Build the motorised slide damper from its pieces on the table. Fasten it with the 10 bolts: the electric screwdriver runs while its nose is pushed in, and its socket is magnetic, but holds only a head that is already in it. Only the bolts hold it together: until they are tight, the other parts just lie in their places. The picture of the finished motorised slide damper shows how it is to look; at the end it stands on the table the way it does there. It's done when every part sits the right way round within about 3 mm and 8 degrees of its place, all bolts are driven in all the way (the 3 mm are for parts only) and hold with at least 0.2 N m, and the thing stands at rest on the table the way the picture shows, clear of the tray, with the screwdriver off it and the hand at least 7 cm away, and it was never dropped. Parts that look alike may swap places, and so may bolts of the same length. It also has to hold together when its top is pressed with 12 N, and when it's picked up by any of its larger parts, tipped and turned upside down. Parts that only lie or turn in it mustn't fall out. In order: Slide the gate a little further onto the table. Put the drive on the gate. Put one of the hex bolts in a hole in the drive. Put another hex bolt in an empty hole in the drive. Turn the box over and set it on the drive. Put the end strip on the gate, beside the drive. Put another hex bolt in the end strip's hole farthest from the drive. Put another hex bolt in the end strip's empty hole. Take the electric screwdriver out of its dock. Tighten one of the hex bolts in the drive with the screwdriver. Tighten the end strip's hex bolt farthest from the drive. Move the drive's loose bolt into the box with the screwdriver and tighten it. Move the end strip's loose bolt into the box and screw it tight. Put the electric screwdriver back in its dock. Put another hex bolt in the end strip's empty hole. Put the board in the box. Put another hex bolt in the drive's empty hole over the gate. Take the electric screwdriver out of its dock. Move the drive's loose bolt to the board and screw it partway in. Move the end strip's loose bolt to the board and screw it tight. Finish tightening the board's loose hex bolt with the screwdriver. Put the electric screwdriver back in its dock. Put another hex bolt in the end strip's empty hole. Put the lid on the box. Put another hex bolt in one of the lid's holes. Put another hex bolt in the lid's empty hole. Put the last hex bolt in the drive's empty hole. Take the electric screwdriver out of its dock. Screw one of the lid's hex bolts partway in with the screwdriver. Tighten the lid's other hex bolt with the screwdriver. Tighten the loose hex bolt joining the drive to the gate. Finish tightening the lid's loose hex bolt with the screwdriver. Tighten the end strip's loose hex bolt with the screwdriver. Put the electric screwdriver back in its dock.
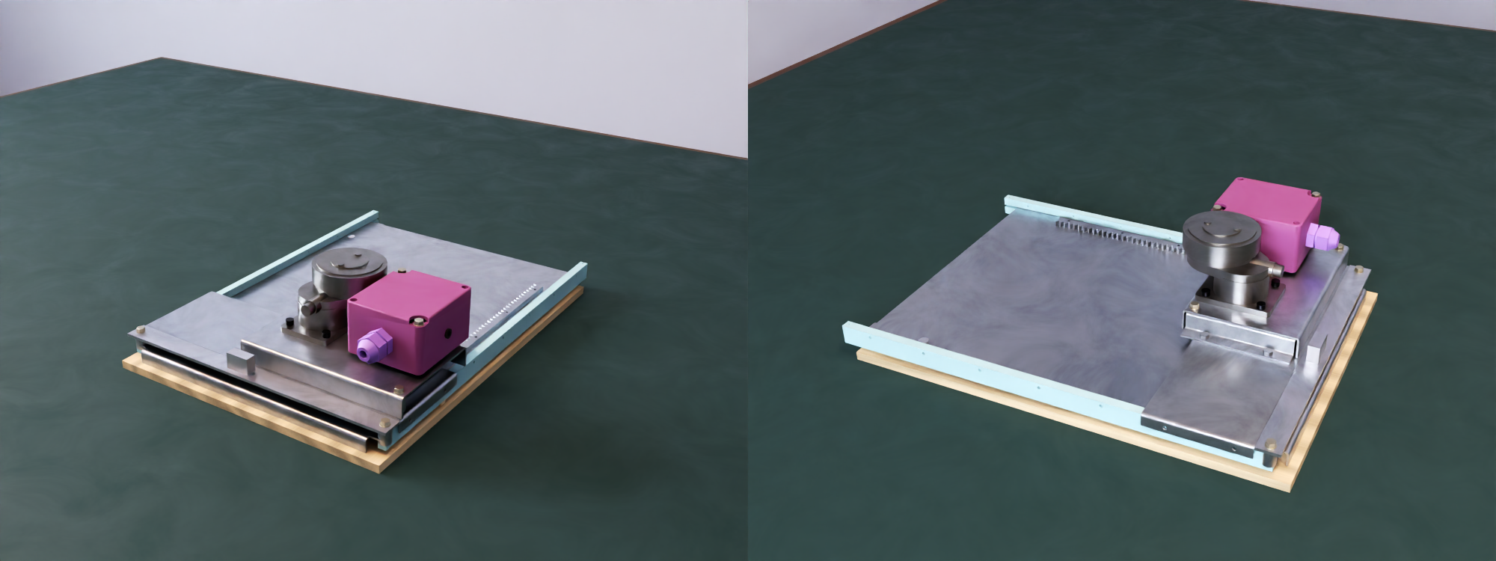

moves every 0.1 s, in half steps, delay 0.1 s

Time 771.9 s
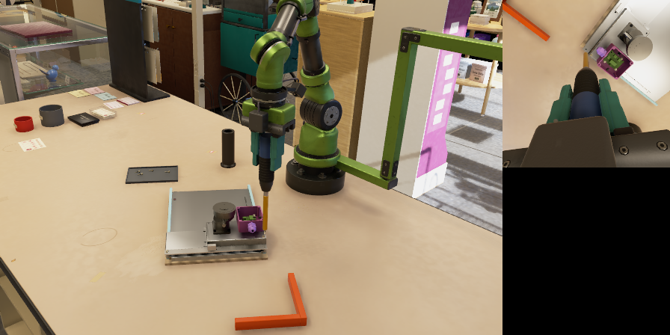C525 R510606477500600500417500555032e529534551

hold
hold
hold
hold
hold
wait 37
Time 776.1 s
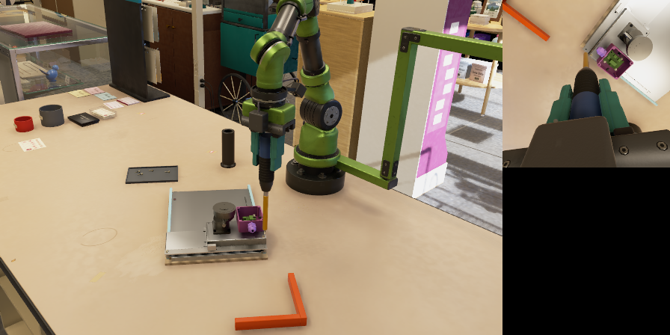C525 R510606477500600500417500555032e529534551

hold
hold
hold
hold
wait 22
R500494500
